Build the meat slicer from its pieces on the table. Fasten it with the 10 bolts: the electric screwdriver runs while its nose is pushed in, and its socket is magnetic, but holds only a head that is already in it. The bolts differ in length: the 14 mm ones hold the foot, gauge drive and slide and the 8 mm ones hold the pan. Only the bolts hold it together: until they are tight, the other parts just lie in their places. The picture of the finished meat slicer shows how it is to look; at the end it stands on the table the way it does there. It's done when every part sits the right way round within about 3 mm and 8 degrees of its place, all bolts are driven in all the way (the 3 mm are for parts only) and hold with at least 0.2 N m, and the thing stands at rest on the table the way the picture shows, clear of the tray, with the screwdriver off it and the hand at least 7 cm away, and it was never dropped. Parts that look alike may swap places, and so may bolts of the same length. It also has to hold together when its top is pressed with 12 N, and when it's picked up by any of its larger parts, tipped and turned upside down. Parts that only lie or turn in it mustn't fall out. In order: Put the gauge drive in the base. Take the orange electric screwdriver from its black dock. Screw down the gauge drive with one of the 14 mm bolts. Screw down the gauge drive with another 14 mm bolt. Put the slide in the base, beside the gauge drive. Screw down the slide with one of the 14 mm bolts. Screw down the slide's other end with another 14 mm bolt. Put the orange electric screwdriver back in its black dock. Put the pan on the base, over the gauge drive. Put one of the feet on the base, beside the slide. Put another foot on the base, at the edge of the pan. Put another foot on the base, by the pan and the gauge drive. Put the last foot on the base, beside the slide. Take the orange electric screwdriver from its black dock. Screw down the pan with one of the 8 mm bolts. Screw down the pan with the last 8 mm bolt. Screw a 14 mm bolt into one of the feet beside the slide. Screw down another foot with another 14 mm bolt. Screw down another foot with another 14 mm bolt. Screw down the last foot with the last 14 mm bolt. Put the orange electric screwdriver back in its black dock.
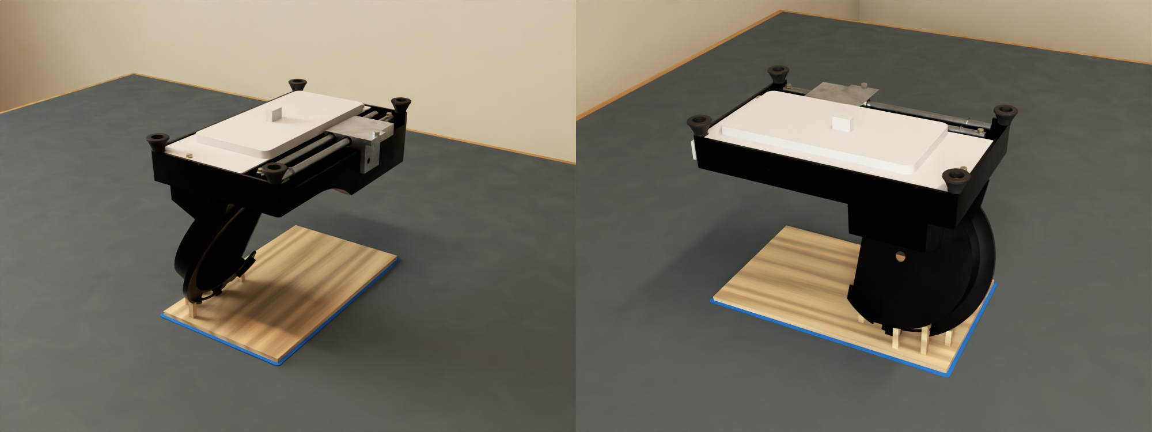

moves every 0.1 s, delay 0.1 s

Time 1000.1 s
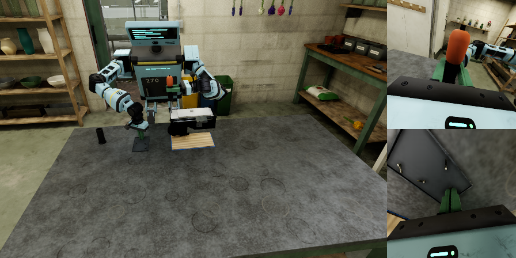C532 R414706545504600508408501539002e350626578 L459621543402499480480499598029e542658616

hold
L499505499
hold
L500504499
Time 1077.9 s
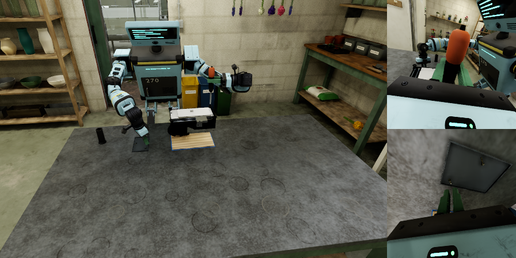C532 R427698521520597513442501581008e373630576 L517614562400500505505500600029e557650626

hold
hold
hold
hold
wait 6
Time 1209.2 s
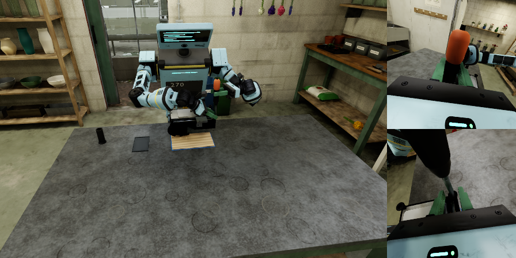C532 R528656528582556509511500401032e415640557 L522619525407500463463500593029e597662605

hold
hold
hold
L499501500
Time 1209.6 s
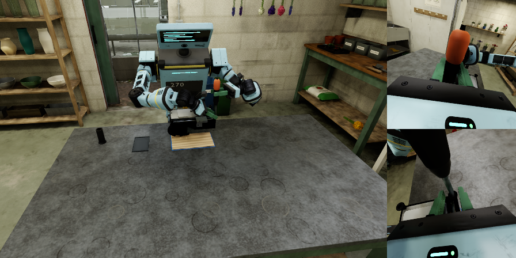C532 R529655528582556509511500401032e415640557 L522619525407500463463500593029e597662605

hold
L500501500
L500500500
hold
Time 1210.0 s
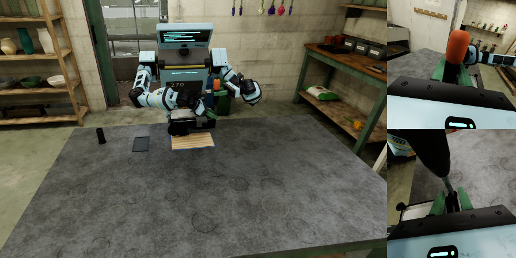C532 R529656528582556509511500401032e415640557 L522619525407500463463500593029e597662604

hold
L500500500
L500499500
hold
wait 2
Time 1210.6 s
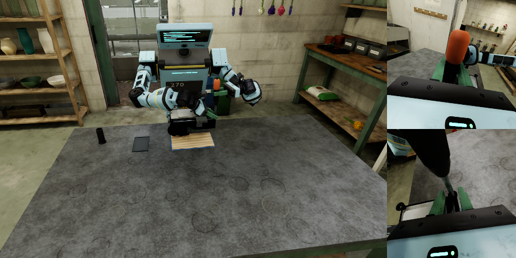C532 R529656528582556509511500401032e415640557 L522619525407500463463500593029e597662604

hold
hold
hold
hold
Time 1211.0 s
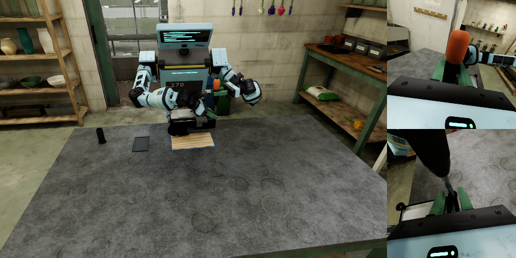C532 R529656528582556509511500401032e415640557 L522619525407500463463500593029e597662604

hold
hold
hold
L500500501
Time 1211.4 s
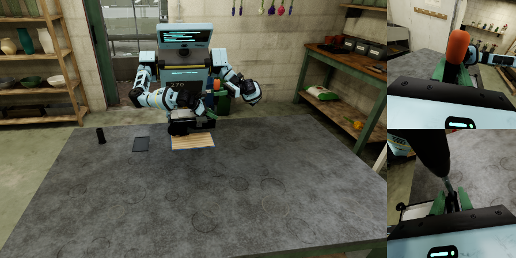C532 R529656528582556509511500401032e415640557 L522619525407500463463500593029e597662604

hold
L499500501500500500500
L499500501
L500499500
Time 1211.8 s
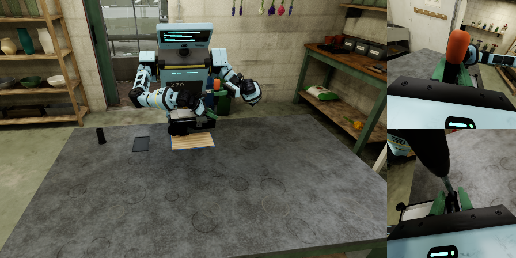C532 R529656528582556509511500401032e415640557 L522619525407500463463501593029e597662605

hold
hold
hold
hold
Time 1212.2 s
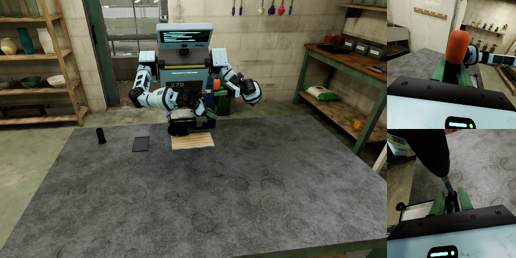C532 R529656528582556509511500401032e415640557 L522619525407500463463500593029e597662604

hold
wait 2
L500500501
L499501501
L498501500
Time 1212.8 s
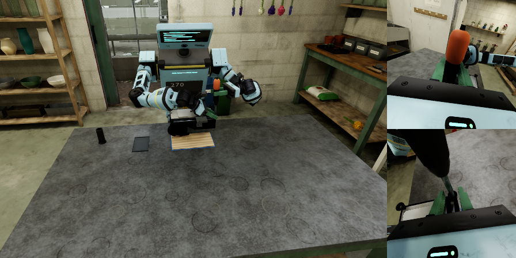C532 R529656528582556509511500401032e415640557 L522619525407500463463500593029e597662605

L499502499
hold
L500501499
L501500499
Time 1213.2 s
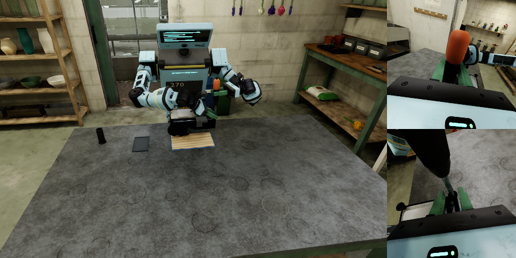C532 R529656528582556509511500401032e415640557 L521619525407500463463501593029e597662604

hold
L501500500
L501500501
L500500502
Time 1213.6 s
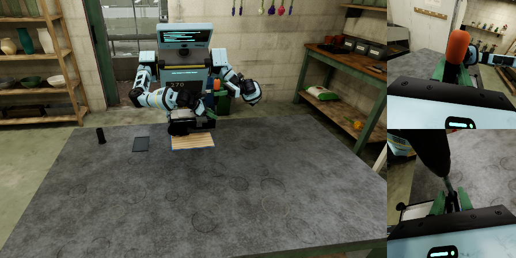C532 R528656528582556509511500401032e415640557 L522619525407500463463500593029e597662604

L500500502
L499500502
L499500501
L498500500501500500500
